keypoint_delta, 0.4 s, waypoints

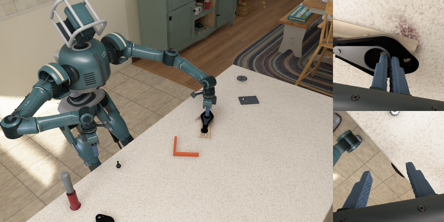R -384 1067 1110, 1 100 0, 39 0 -92, 57. L 190 1138 1451, 0 100 0, 20 0 98, 6. Base. Camera 1199, -2 61 79, 100 4 0

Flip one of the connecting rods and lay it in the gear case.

R500500500 L500513499499500495501500506
